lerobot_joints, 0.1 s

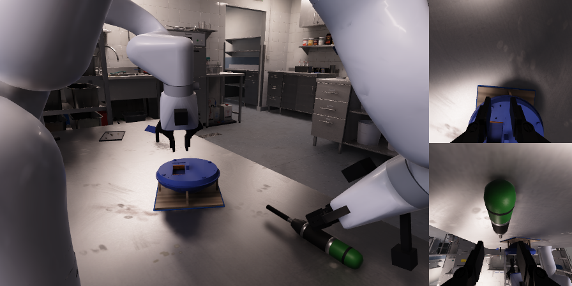R joints 10 27 -35 118 57 76 -149, 510 -362 77, 0 70 -72, -100 0 -1, 52. L joints 46 8 -4 126 -16 51 121, 421 58 120, 10 21 -97, 93 -37 1, 30. Camera 101 -587 343, 54 79 -30, 83 -56 1
{"right_j1.pos": 9.5, "right_j2.pos": 27.2, "right_j3.pos": -34.7, "right_j4.pos": 118.0, "right_j5.pos": 56.7, "right_j6.pos": 76.1, "right_j7.pos": -148.6, "right_grip.pos": 59, "left_j1.pos": 45.7, "left_j2.pos": 7.9, "left_j3.pos": -3.6, "left_j4.pos": 126.2, "left_j5.pos": -15.6, "left_j6.pos": 51.1, "left_j7.pos": 121.3, "left_grip.pos": 34}

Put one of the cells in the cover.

{"right_j1.pos": 9.6, "right_j2.pos": 27.2, "right_j3.pos": -34.7, "right_j4.pos": 118.0, "right_j5.pos": 56.7, "right_j6.pos": 76.0, "right_j7.pos": -148.6, "right_grip.pos": 59, "left_j1.pos": 45.7, "left_j2.pos": 8.2, "left_j3.pos": -5.6, "left_j4.pos": 126.9, "left_j5.pos": -24.6, "left_j6.pos": 55.2, "left_j7.pos": 128.0, "left_grip.pos": 34}
